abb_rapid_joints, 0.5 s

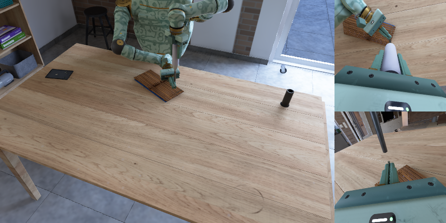R joints 83 -2 -112 96 13 -94 -46, 533 146 64, 90 39 -20, 40 -92 0, 2. L joints 139 29 -111 89 154 -107 53, 543 152 275, 0 0 -100, 56 83 0, 36. Torso joints 210. Base. Camera 1688 298 948, -72 -12 -68, -17 99 1
T_ROB_R: MoveAbsJ [82.6,-1.6,-111.7,95.9,12.6,-94.5,-46.4], vmax, fine, tool0;
T_ROB_R: g_MoveTo 1.8;
T_ROB_L: MoveAbsJ [138.6,28.8,-111.5,88.5,153.6,-106.6,52.9], vmax, fine, tool0;
T_ROB_L: g_MoveTo 36.0;
Set_torso [209.7];
Set_base [0.0,0.0,0.0];

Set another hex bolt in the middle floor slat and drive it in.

T_ROB_R: MoveAbsJ [82.6,-1.6,-111.7,96.0,12.6,-94.5,-46.4], vmax, fine, tool0;
T_ROB_R: g_MoveTo 0.0;
T_ROB_L: MoveAbsJ [137.1,29.2,-111.4,89.9,151.2,-104.7,53.0], vmax, fine, tool0;
T_ROB_L: g_MoveTo 26.0;
Set_base [0.0,-0.1,0.0];
